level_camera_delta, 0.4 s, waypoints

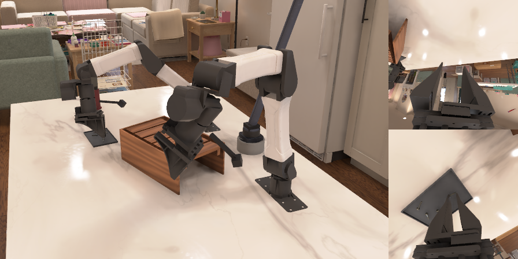R -348 653 1473, 8 97 -22, 3 -23 -97, 14. L -38 486 882, -56 80 19, -32 -1 -95, 45. Camera 1443, 0 40 92, 100 0 0

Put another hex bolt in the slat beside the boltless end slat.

R498496501494576480500 L500500501500500500500
